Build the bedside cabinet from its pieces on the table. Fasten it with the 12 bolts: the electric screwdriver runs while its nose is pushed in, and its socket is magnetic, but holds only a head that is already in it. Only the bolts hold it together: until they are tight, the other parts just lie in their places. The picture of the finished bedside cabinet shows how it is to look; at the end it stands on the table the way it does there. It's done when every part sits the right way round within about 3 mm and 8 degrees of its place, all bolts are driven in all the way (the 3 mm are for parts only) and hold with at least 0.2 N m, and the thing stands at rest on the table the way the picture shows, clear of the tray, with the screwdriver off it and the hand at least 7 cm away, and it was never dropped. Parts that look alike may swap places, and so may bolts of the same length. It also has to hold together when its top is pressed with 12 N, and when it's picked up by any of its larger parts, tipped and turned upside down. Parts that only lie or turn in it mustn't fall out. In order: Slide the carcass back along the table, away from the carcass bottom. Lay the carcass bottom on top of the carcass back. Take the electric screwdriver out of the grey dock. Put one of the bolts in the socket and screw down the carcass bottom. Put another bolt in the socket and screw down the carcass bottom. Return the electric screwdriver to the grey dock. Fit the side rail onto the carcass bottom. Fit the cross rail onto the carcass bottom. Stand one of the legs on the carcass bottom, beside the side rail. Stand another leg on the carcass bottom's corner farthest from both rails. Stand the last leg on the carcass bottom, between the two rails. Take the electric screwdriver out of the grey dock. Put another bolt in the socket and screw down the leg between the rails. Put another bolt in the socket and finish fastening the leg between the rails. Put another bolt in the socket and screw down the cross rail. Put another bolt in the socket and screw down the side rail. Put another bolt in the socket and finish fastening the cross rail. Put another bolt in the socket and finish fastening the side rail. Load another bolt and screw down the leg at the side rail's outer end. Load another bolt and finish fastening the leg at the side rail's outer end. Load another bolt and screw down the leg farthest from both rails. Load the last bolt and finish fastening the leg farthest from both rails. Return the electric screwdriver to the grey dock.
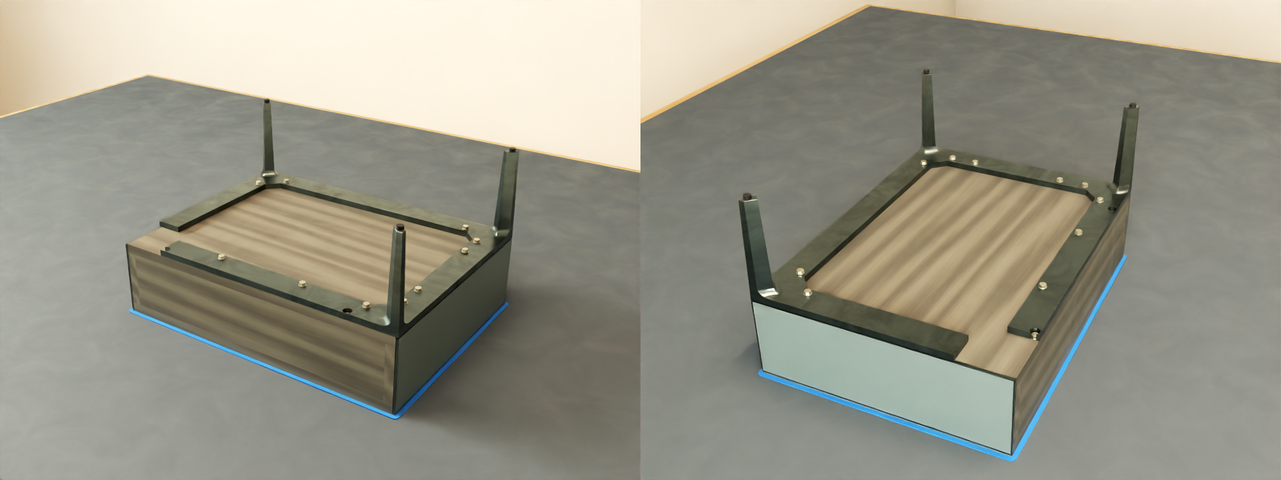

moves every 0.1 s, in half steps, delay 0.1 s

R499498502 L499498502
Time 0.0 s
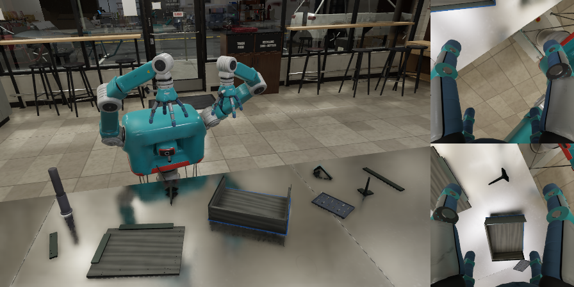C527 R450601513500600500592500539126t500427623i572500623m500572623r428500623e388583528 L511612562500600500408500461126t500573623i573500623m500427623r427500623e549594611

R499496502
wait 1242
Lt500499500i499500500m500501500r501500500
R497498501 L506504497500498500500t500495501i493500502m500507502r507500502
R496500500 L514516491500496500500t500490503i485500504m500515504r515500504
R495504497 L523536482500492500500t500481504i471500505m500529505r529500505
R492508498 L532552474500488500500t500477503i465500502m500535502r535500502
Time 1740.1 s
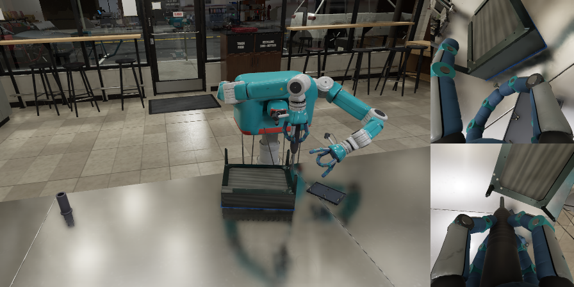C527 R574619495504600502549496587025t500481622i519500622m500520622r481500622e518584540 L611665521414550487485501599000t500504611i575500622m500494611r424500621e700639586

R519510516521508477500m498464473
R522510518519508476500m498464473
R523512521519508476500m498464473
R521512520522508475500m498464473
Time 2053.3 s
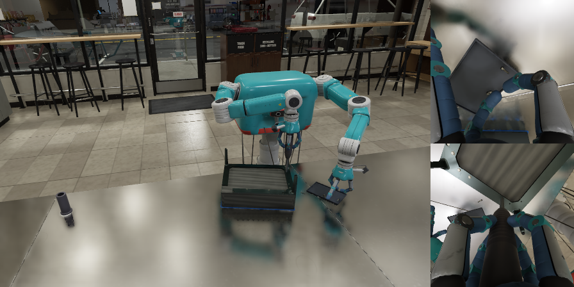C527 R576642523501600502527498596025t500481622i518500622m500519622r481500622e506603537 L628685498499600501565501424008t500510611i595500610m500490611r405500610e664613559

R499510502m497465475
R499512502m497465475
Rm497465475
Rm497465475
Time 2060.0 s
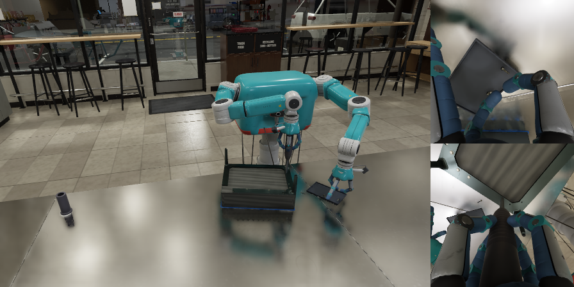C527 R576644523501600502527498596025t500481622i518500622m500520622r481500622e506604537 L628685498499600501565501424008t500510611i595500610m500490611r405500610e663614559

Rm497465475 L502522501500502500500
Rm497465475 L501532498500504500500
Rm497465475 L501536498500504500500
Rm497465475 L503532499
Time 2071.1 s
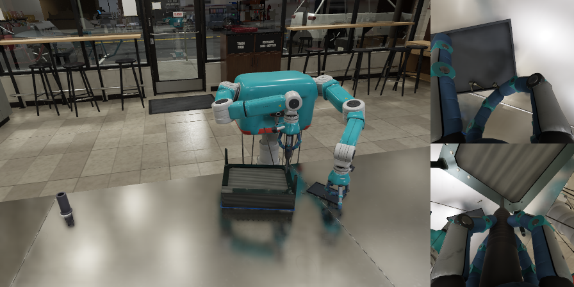C527 R576644524501600502527498596025t500481622i518500622m500520622r481500622e506604537 L625690497500600500599500484000t500505610i581500620m500494611r421500621e658617559

Ri467501476m497465475r534501475 Li496500502
Ri467501476m497465475r534501475
Ri467501476m497465475r534501475 Li499500500
Ri467501476m497465475r534501475 Li499500500
Ri467501476m497465475r534501475 Li498500500
Ri467501476m497465475r534501475 Li498500501
Ri467501476m497465475r534501475
Ri467501476m497465475r534501475
Ri467501476m497465475r534501475
Ri467501476m497465475r534501475
Ri467501476m497465475r534501475
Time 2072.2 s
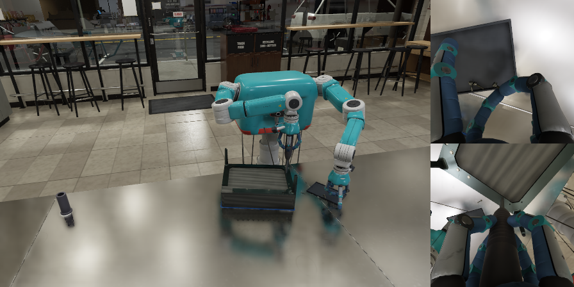C527 R576644524501600502527498596025t500481622i518500622m500520622r481500622e506604537 L625690497500600500599500483000t500505610i576500622m500494611r421500621e658617559

Ri467501476m497465475r534501475
Ri467501476m497465475r534501475
Ri467501476m497465475r534501475
Ri467501476m497465475r534501475
Ri467501476m497465475r534501475
Ri467501476m497465475r534501475
Ri467501476m497465475r534501475
Ri467501476m497465475r534501475
Ri467501476m497465475r534501475
Ri467501476m497465475r534501475
Ri467501476m497465475r534501475
Ri467501476m497465475r534501475 L500496500500502500500
Ri467501476m497465475r534501475 L500494500499506502500
Ri467501476m497465475r534501475 L499492502498514504500
Ri467501477m497465475r534501476 L499492506495524504500
Ri467501477m497465475r534501476 L498492508495530506500
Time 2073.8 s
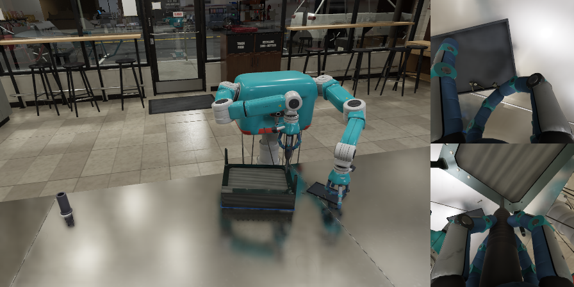C527 R576644524501600502527498596025t500481622i518500622m500520622r481500622e506604537 L625690497498600500598501478000t500505610i576500622m500494611r421500621e659617559

Ri467501476m497465475r534501475 L496492507495532506500
Ri467501476m497465475r534501475 L496490507495534506500
Ri467501476m497465475r534501475 L498490508495534506500
Ri467501477m497465475r534501476 L499490506495534506500
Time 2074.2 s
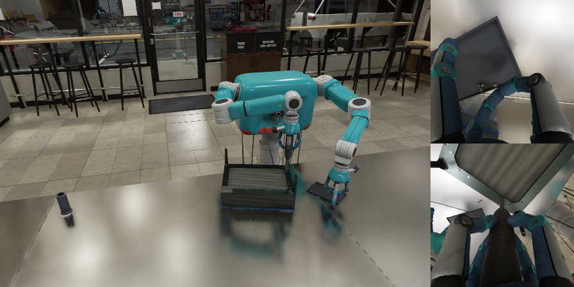C527 R576644524501600502527498596025t500481622i518500622m500520622r481500622e506604537 L624688499493600496588504452000t500505610i576500622m500494611r421500621e667615560

Ri467501477m497465475r534501476 L497490505496534507500
Ri467501476m497465474r534501475 L496490507496534507500
Ri467501476m497465475r534501475 L496490507495534506500
Ri467501476m497465475r534501475 L496488507494534508500
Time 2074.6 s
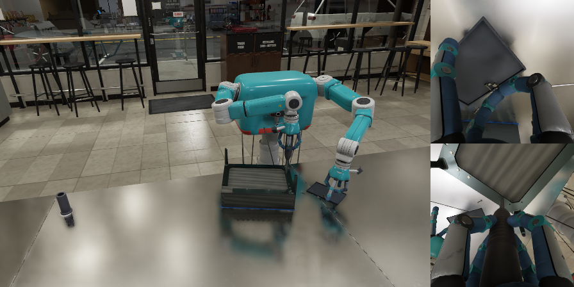C527 R576644524501600502527498596025t500481622i518500622m500520622r481500622e506604537 L624687500487599495574506433000t500505610i576500622m500494611r421500621e670615561

Ri467501477m497465475r534501476 L496488507494534508500
Ri467501477m497465475r534501476 L496490507495534506500
Ri467501476m497465474r534501475 L494492508495534506500
Ri467501476m497465474r534501475 L494492508495534506500
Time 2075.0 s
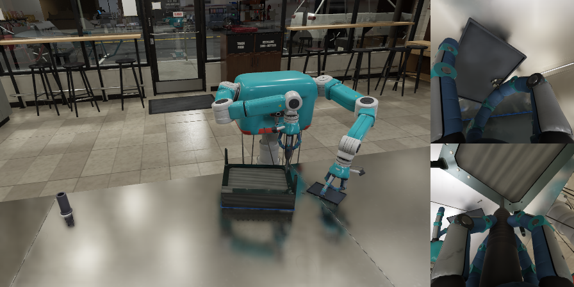C527 R576644524501600502527498596025t500481622i518500622m500520622r481500622e506604537 L622685502480598495551506414000t500505610i576500622m500494611r421500621e674615562

Ri467501477m497465475r534501476 L496490507495534506500
Ri467501477m497465475r534501476 L499490506492532507500
Ri467501477m497465475r534501476 L498490508490532506500
Ri467501476m497465474r534501475 L496490507488532505500
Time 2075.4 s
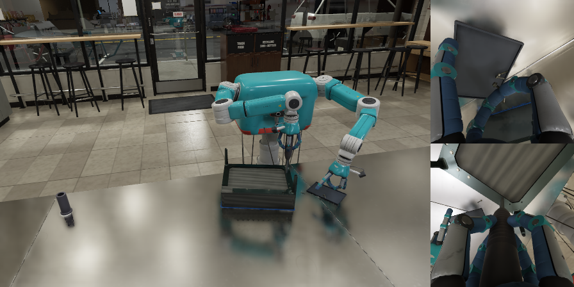C527 R576644524501600502527498596025t500481622i518500622m500520622r481500622e506604537 L622683504474596495527503404000t500505610i576500622m500494611r421500621e678616564

Ri467501476m497465474r534501475 L497490505488532505500
Ri467501477m497465475r534501476 L496490507486532506500
Ri467501477m497465475r534501476 L496488507486532506500
Ri467501477m497465475r534501476 L499490506487532504500
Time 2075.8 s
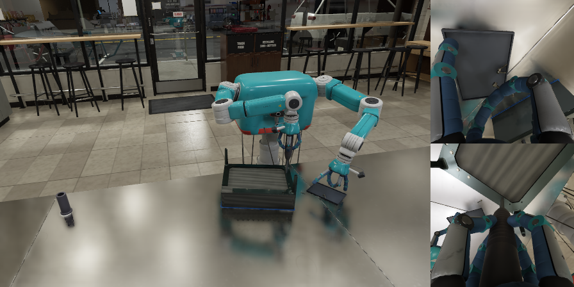C527 R576644524501600502527498596025t500481622i518500622m500520622r481500622e506604537 L621682505469595492503493400000t500505610i576500622m500494611r421500621e681616565

Ri467501476m497465474r534501475 L496492507487532504500
Ri467501476m497465474r534501475 L496492507486532506500
Ri467501477m497465475r534501476 L497490505486532506500
Ri467501477m497465475r534501476 L497490505487530507500
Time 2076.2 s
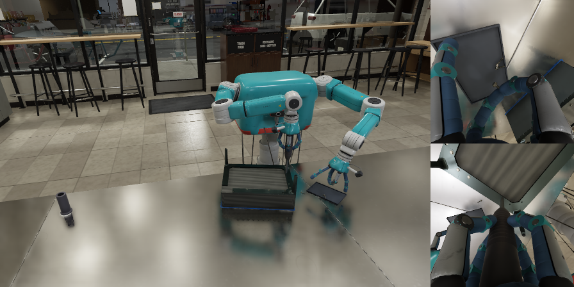C527 R576644524501600502527498596025t500481622i518500622m500520622r481500622e506604537 L620680506464593491482483403000t500505610i576500622m500494611r421500621e684617567

Ri467501477m497465475r534501476 L495492506487530507500
Ri467501476m497465474r534501475 L495490504486532506500
Ri467501476m497465474r534501475 L496488507486532506500
Ri467501477m497465475r534501476 L496488507487532504500
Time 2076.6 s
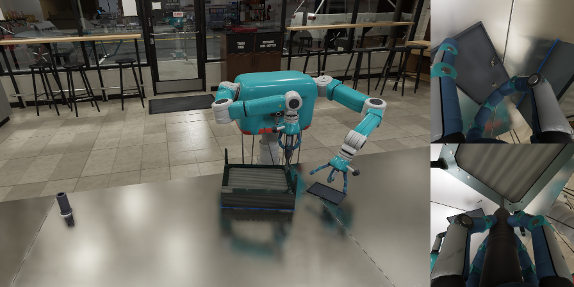C527 R576644524501600502527498596025t500481622i518500622m500520622r481500622e506604537 L619679508458590491460472413000t500505610i576500622m500494611r421500621e686619568

Ri467501477m497465475r534501476 L496490507485532503500
Ri467501477m497465475r534501476 L496492507484530505500
Ri467501476m497465474r534501475 L496492507484530505500
Ri467501476m497465474r534501475 L498492508482530504500
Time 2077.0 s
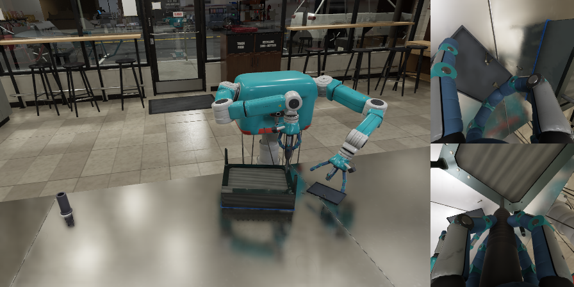C527 R576644524501600502527498596025t500481622i518500622m500520622r481500622e506604537 L618677509452587491440460431000t500505610i576500622m500494611r421500621e689621570

Ri467501477m497465475r534501476 L498490508479528505500
Ri467501477m497465475r534501476 L498492508479526505500
Ri467501477m497465475r534501476 L496492507479528505500
Ri467501476m497465474r534501475 L496490507479528505500
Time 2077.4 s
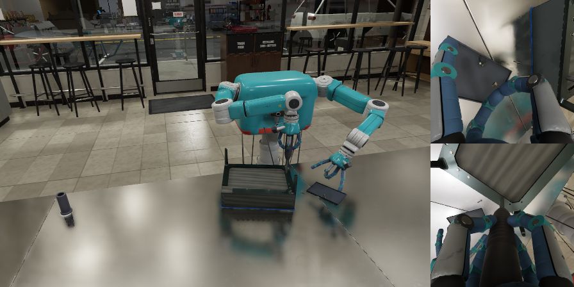C527 R576644524501600502527498596025t500481622i518500622m500520622r481500622e506604537 L618676511447584489429449452000t500505610i576500622m500494611r421500621e692623573

Ri467501476m497465474r534501475 L498490508479526505500
Ri467501477m497465475r534501476 L498490508478526504500
Ri467501477m497465475r534501476 L496490507478528504500
Ri467501477m497465475r534501476 L494490508478528504500
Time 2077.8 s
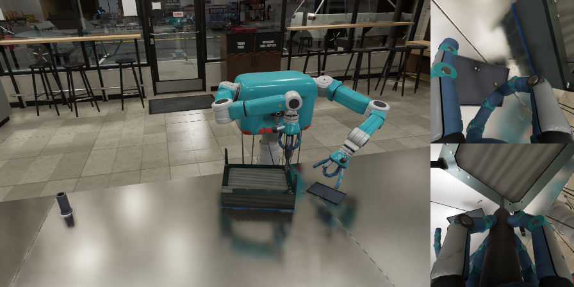C527 R576644524501600502527498596025t500481622i518500622m500520622r481500622e506604537 L617674512442580487423440477000t500505610i576500622m500494611r421500621e694625575

Ri467501476m497465474r534501475 L494490508479528505500
Ri467501476m497465474r534501475 L495490506479528505500
Ri467501477m497465475r534501476 L496492507478526504500
Ri467501477m497465475r534501476 L496490507478526504500
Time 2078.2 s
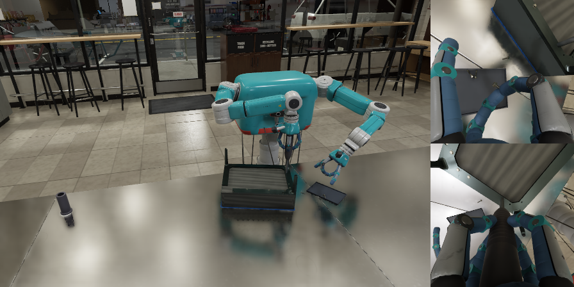C527 R576644524501600502527498596025t500481622i518500622m500520622r481500622e506604537 L616673514436576487423436504000t500505610i576500622m500494611r421500621e696627577

Ri467501477m497465475r534501476 L496490507479526505500
Ri467501476m497465474r534501475 L496492507478526504500
Ri467501476m497465474r534501475 L496492507476526503500
Ri467501477m497465475r534501476 L496492507476526503500
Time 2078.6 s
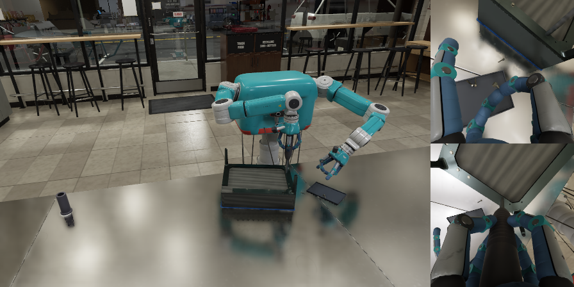C527 R576644524501600502527498596025t500481622i518500622m500520622r481500622e506604537 L615671515432572487428437527000t500505610i576500622m500494611r421500621e697629578

Ri467501477m497465475r534501476 L495490506475524505500
Ri467501477m497465475r534501476 L495490506473522504500
Ri467501476m497465474r534501475 L498492508473520504500
Ri467501476m497465474r534501475 L498492508471520503500
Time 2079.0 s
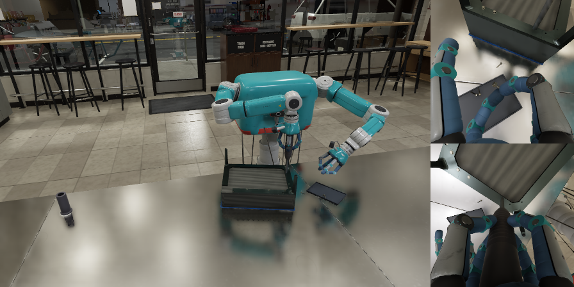C527 R576644524501600502527498596025t500481622i518500622m500520622r481500622e506604537 L614670517427567486438444554000t500505610i576500622m500494611r421500621e698633581

Ri467502477m497465475r534501476 L496492507471520503500
Ri467502477m497465475r534501476 L495490506471522503500
Ri467502477m497465475r534501476 L496490507473522504500
Ri467502476m497465474r534501475 L496490507473520504500
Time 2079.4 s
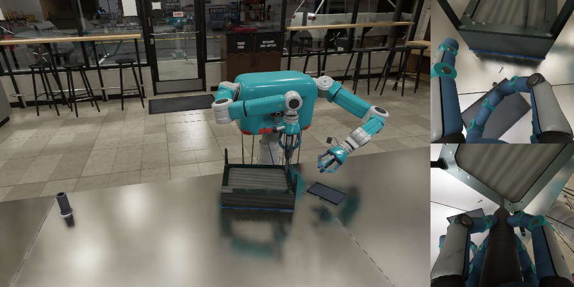C527 R576644524501600502527498596025t500481622i518500622m500520622r481500622e506604537 L613669518424563484448455572000t500505610i576500622m500494611r421500621e699635583

Ri467502476m497465474r534502475 L496492507471520503500
Ri467502477m497465475r534502476 L495492506471522503500
Ri467502477m497465475r534502476 L495490506473522504500
Ri467502477m497465475r534502476 L497490505473520504500
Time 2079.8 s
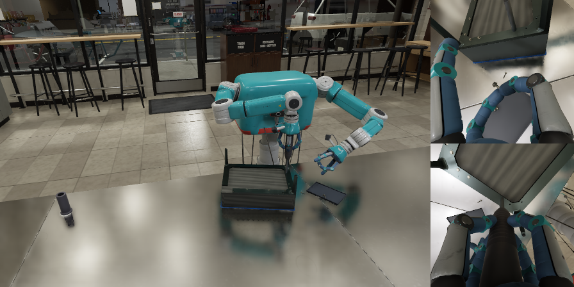C527 R576644524501600502527498596025t500481622i518500622m500520622r481500622e506604537 L612667520419557484464474589000t500505610i576500622m500494611r421500621e699639585

Ri467502477m497465475r534502476 L497492505471520503500
Ri467502476m497465474r534502475 L496492507474520502500
Ri467502476m497465474r534502475 L496492507476518503500
Ri467502477m497465475r534502476 L498492504481514501500
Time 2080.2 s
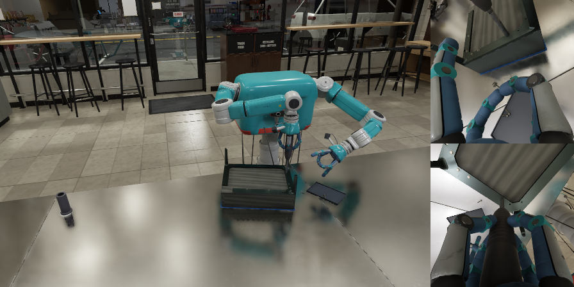C527 R576644524501600502527498596025t500481622i518500622m500520622r481500622e506604537 L611665521416552485478492597000t500505610i576500622m500494611r421500621e699642587

Ri467502477m497465475r534502476 L499494502488510501500
Ri467502477m497465475r534502476 L500496500493506501500
Ri467502477m497465475r534502476
Ri467502477m497465475r534502476
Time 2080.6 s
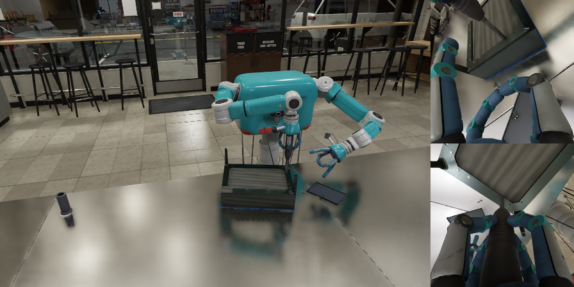C527 R576644524501600502527498596025t500481622i518500622m500520622r481500622e506604537 L611665521414550487485501599000t500505610i576500622m500494611r421500621e699643587

Ri467502476m497465474r534502475
Ri467502477m497465475r534502476
Ri467502477m497465475r534502476
Ri467502477m497465475r534502476
Ri467502477m497465475r534502476
Ri467502477m497465475r534502476 Lt500497498
Ri467502477m497465475r534502476
Ri467502477m497465475r534502476
Ri467502477m497465475r534502476
Ri467502477m497465475r534502476
Ri467502477m497465475r534502476
Ri467502477m497465475r534502476
Ri467502477m497465475r534502476
Ri467502477m497465475r534502476 Lm500507494
Ri467502477m497465475r534502476
Ri467502477m497465475r534502476
Ri467502477m497465475r534502476
R499502502i467502477m497465475r534502476
R499490502i467502477m497465475r534502476
R498472499503502499500i467502476m497465474r535502475
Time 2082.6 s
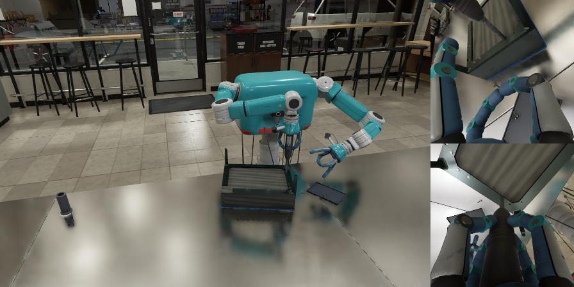C527 R576643524501600502527498596025t500481622i518500622m500520622r481500622e506604537 L611665521414550487485500599000t500505610i576500622m500494611r421500621e699643587

R498458495505504496500i467502476m497465474r535502475e497472501
R505454487510510489500i467502476m497464474r535502475e496464503 Le504498497
R513466480516518486500i467502476m497464474r535502475
R514474473519520485500i467502476m497464474r535502475
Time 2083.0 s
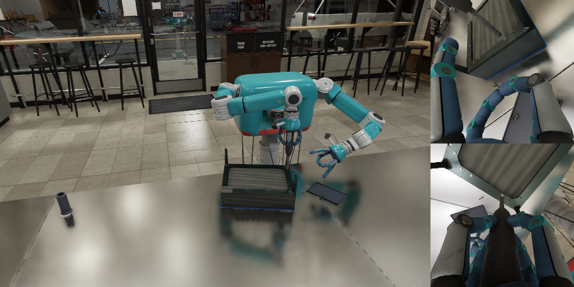C527 R577636521507599508533490594025t500481622i518500622m500520622r481500622e506598537 L611664521414550487485501599000t500505610i576500622m500494611r421500621e699643587

R511482474520520483500i467502476m497464474r535502475
R514480473520522483500i467502477m497464474r535502475 L499498502
R514480473520522483500i467502477m497464474r535502475
R513480475518520482500i467502476m497464474r535502475
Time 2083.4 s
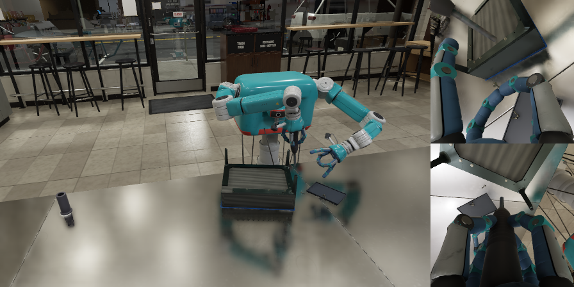C527 R581632515521595521545471585025t500481622i518500622m500520622r481500622e508600537 L611665521414550487485500599000t500505610i576500622m500494611r421500621e699643587

R513478475518520482500i467502476m497464474r535502475
R513480475520520483500i467502476m497464474r535502475
R512480477520520483500i467502476m497464474r535502475
R509482478517520484500t499526484i467502476m497464474r535502475
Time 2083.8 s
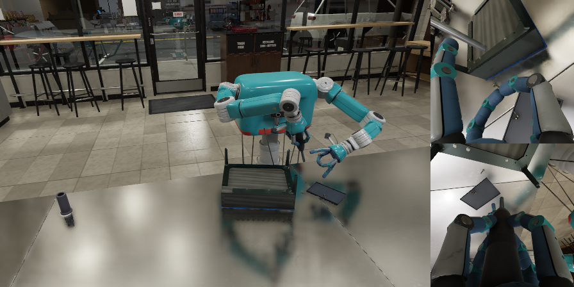C527 R584629510537588531552453571025t500481622i518500622m500520622r481500622e510602537 L611665521414550487485500599000t500505610i576500622m500494611r421500621e699643587

R510482480515518485500i467502476m497464474r535502475
R509486487513514489500i467502476m497464474r535502475
R506488492508508493500i467502476m497464474r535502475
R502492496502504496500i467502476m497464474r535502475
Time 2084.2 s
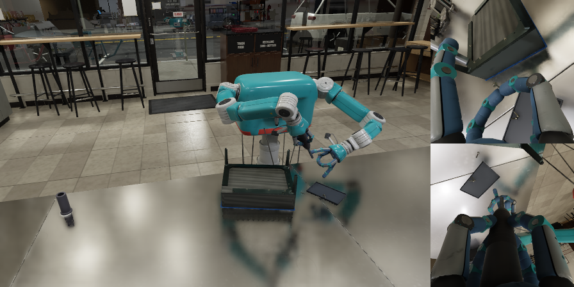C527 R586626506548580535555441560025t500481622i518500622m500519622r481500622e511604537 L611665521414550487485500599000t500505610i576500622m500494611r421500621e699643587

Ri467502476m497464474r535502475
Ri467502476m497464474r535502475
R499496502500500500500i467502476m497464474r535502475
Ri467502476m497464474r535502475
Ri467502476m497464474r535502475
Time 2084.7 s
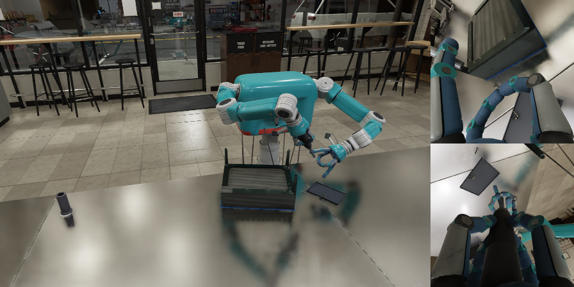C527 R587626505550579535555440558025t500481622i518500622m500519622r481500622e512604537 L611665521414550487485500599000t500505610i576500622m500494611r421500621e699643587

Ri467502476m497464474r535502475
Ri467502476m497464474r535502475
Ri467502476m497464474r535502475
Ri467502476m497464474r535502475
Ri467502476m497464474r535502475
Ri467502476m497464474r535502475
Ri467502476m497464474r535502475
Ri467502476m497464474r535502475
Ri467502476m497464474r535502475
Ri467502476m497464474r535502475
Ri467502476m497464474r535502475
Ri467502476m497464474r535502475
Ri467502476m497464474r535502475
Ri467502476m497464474r535502475
Ri467502476m497464474r535502475
Ri467502476m497464474r535502475
Ri467502476m497464474r535502475
Ri467502476m497464474r535502475
Ri467502476m497464474r535502475
Ri467502476m497464474r535502475
Ri467502476m497464474r535502475
Ri467502476m497464474r535502475
Ri467502476m497464474r535502475
Ri467502476m497464474r535502475
Ri467502476m497464473r534502475 Lm500508494
Ri467502476m497464473r534502475
Ri467502476m497464474r535502475
Ri467502476m497464474r535502475
Ri467502476m497464474r535502475
Ri467502476m497464473r534502475
Ri467502476m497464473r534502475
Ri467502476m497464473r534502475
Ri467502476m497464474r535502475
Ri467502476m497464474r535502475
Ri467502476m497464473r534502475
Ri467502476m497464473r534502475
Ri467502476m497464473r534502475
Ri467502476m497464473r534502475
Ri467502476m497464473r534502475
Ri467502476m497464473r534502475
Ri467502476m497464473r534502475
Ri467502476m497464473r534502475
Ri467502476m497464473r534502475
Ri467502476m497464473r534502475
Ri467502476m497464473r534502475
Ri467502476m497464473r534502475
Ri467502476m497464473r534502475
Ri467502476m497464473r534502475
Ri467502476m497464473r534502475
Ri467502476m497464473r534502475
Ri467502476m497464473r534502475
Ri467502476m497464473r534502475
Ri467502476m497464473r534502475
Ri467502476m497464473r534502475
Ri467502476m497464473r534502475
Ri467502476m497464473r534502475
Ri467502476m497464473r534502475
Ri467502476m497464473r534502475
Ri467502476m497464473r534502475
R500496504i467502476m497464473r534502475
R503500506499498497500i467502476m497464473r534502475
R510504507497494496500i467502476m497464473r534502475
R516510508495490497500i467502476m497464473r534502475
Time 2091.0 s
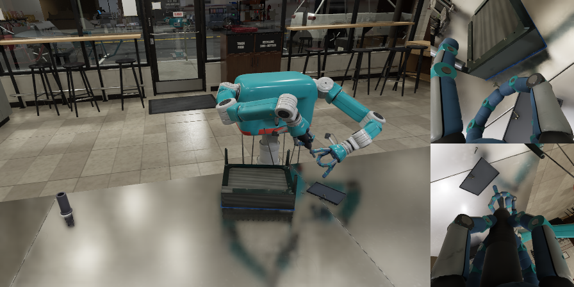C527 R587626506550579535554439559025t500481622i518500622m500519622r481500622e512605537 L611665521414550487485500599000t500505611i576500622m500494611r421500621e699643587

R516510508493490496500i467502476m497464473r534502475e504502500
R510508507495494497500i467502476m497464473r534502475
R504502505496496498500i467502476m497464473r534502475
Ri467502476m497464473r534502475
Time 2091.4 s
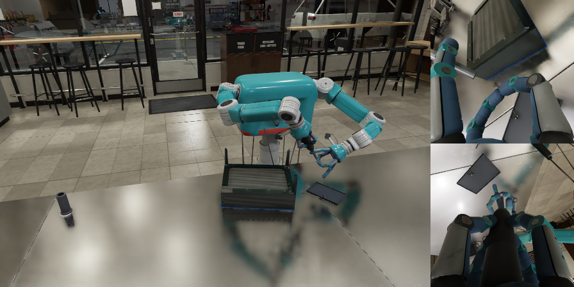C527 R590629507550579535549441564025t500481622i518500622m500519622r481500622e513605537 L611665521414550487485500599000t500505611i576500622m500494611r421500621e699643586

Ri467502476m497464473r534502475
Ri467502476m497464473r534502475
Ri467502476m497464473r534502475
Ri467502476m497464473r534502475
Ri467502476m497464473r534502475
Ri467502476m497464473r534502475
Ri467502476m497464473r534502475
Ri467502476m497464473r534502475
Ri467502476m497464473r534502475
Ri467502476m497464473r534502475
Ri467502476m497464473r534502475
Ri467502476m497464473r534502475
Ri467502476m497464473r534502475
Ri467502476m497464473r534502475
Ri467502476m497464473r534502475
Ri467502476m497464473r534502475
Ri467502476m497464473r534502475
Ri467502476m497464473r534502475
Ri467502476m497464473r534502475
Ri467502476m497464473r534502475
Ri467502476m497464473r534502475
Ri467502476m497464473r534502475
Ri467502476m497464473r534502475
Ri467502476m497464473r534502475
Ri467502476m497464473r534502475
Ri467502476m497464473r534502475
Ri467502476m497464473r534502475
Ri467502476m497464473r534502475
Ri467502476m497464473r534502475
Ri467502476m497464473r534502475
Ri467502476m497464473r534502475
Ri467502476m497464473r534502475
Rt499526483i467502476m497464473r534502475
Ri467502476m497464473r534502475
Ri467502476m497464473r534502475
Ri467502476m497464473r534502475
Ri467502476m497464473r534502475
Ri467502476m497464473r534502475
Ri467502476m497464473r534502475
Ri467502476m497464473r534502475
Ri467502476m497464473r534502475
Ri467502476m497464473r534502475
Ri467502476m497464473r534502475
Ri467502476m497464473r534502475
Ri467502476m497464473r534502475
Ri467502476m497464473r534502475
Ri467502476m497464473r534502475
Ri467502476m497464473r534502475
Ri467502476m497464473r534502475 L499494502502500501500
Ri467502476m497464473r534502475 L499490502506500501500
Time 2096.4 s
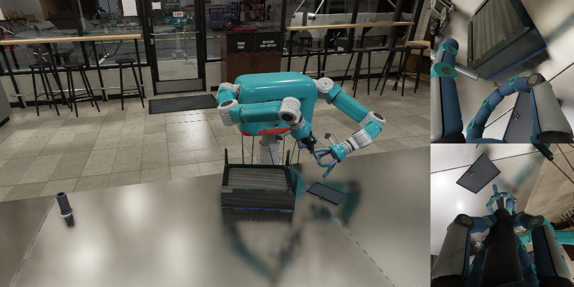C527 R590629507550579535548441565025t500481622i518500622m500519622r481500622e513605537 L611665521414550487485500599000t500505611i576500622m500494611r421500621e699643586

Ri467502476m497464473r534502475 L496484498508500502500
Ri467502476m497464473r534502475 L494482499508502502500
Ri467502476m497464473r534502475 L492484498506502501500
Ri467502476m497464473r534502475 L494486499506502501500
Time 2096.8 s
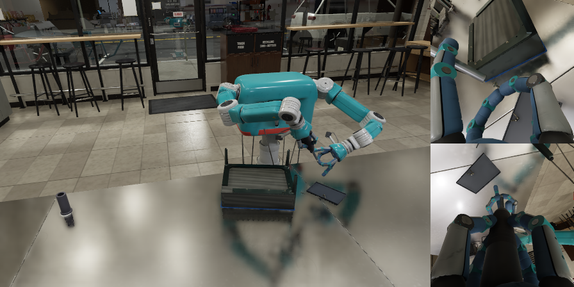C527 R590629507550579535548441565025t500481622i518500622m500519622r481500622e513605537 L610662521414549490485495599000t500505611i576500622m500494611r421500621e698642585

Ri467502476m497464473r534502475 L496490500506504501500
Ri467502476m497464473r534502475 L496492500
Ri467502476m497464473r534502475 L497494501
Ri467502476m497464473r534502475 L497494501
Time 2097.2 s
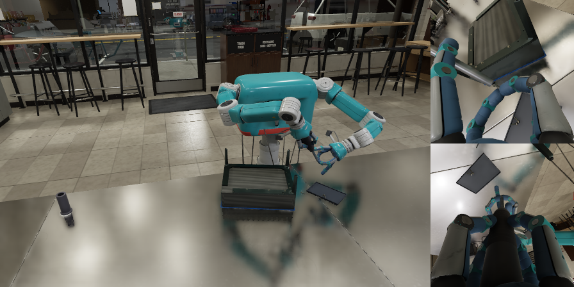C527 R590630507550579535548441565025t500481622i518500622m500519622r481500622e513605537 L609661520413549493487491599000t500505611i576500622m500494611r421500621e697641583

Ri467502476m497464473r534502475 L498492499500498500500
Ri467502476m497464473r534502475
Ri467502476m497464473r534502475 L500494500501498498500
Ri467502476m497464473r534502475 L499496502497492496500
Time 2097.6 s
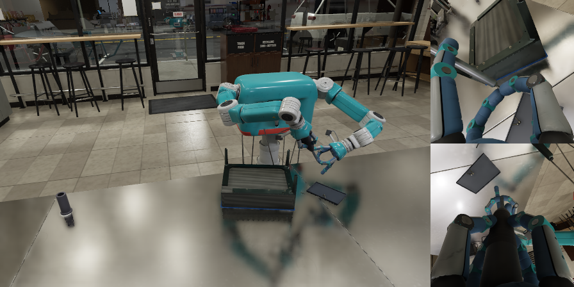C527 R590629507550579535548441565025t500481622i518500622m500519622r481500622e513605537 L609660520413549493486491599000t500505611i576500622m500494611r421500621e696640582

Ri467502476m497464473r534502475 L498494504494486495500
Ri467502476m497464473r534502475 L500496504492484494500
Ri467502476m497464473r534502475 L498496504494488495500
Ri467502476m497464473r534502475 L499496502501496498500
